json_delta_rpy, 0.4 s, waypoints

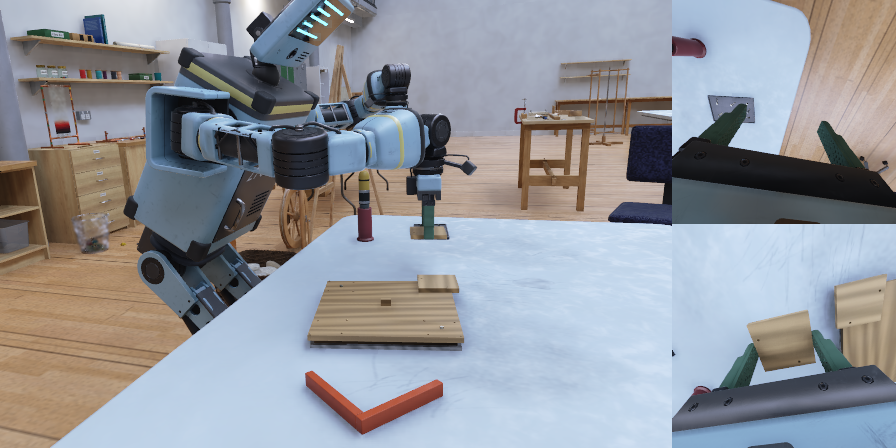R 558 -151 103, 0 0 -100, 19 -98 0, 74. L 399 347 233, 0 0 -100, 1 100 0, 100. Base. Camera 695 -1212 385, -30 92 -24, 95 30 -4

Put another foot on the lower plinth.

{"right": {"position": {"x": -0.1, "y": 0.1, "z": -0.1}, "grip": 0.58}, "base": {"forward": 0.5, "left": -2.6, "turn_left": 0.0}}
